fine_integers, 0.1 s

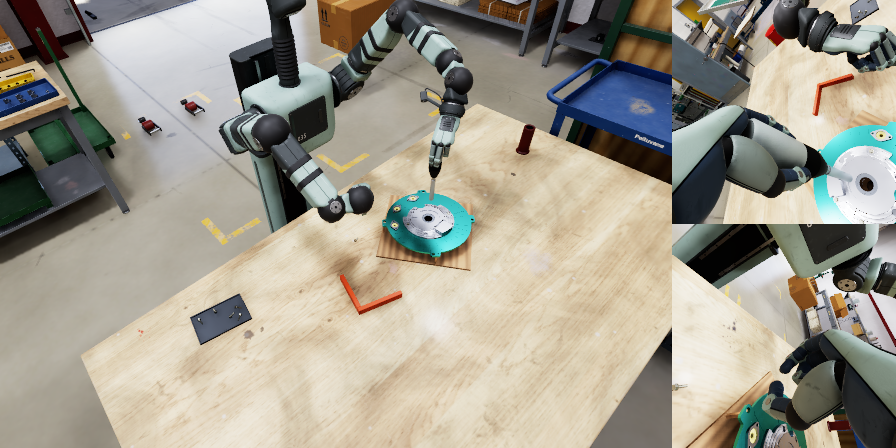R 439 -65 144, -3 30 -95, -80 56 20, 5, tips 14 27 91, 15 52 91, 5 37 62, -9 34 56. L 550 105 282, -1 -5 -100, -47 88 -4, 27, tips 13 -19 104, 19 -59 106, 5 -58 106, -8 -36 47. Base. Camera 1077 -656 983, -55 42 -72, 66 75 -7
43887,-6473,14385,-13563,26794,4281,463,1436,2704,9068,1507,5179,9142,503,3674,6192,-854,3388,5567,55032,10533,28176,7481,-30247,715,2694,1276,-1899,10442,1945,-5878,10553,548,-5828,10556,-848,-3620,4662,0,0,0

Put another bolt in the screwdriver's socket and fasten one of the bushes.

43416,-6954,13033,-15280,26292,3041,410,1443,2710,9068,1499,5167,9141,499,3695,6206,-852,3388,5577,55006,10536,28286,7480,-30249,723,1184,1540,-4915,9335,1716,-4132,9996,521,-4491,9964,-848,-3622,4656,-3,-21,-3
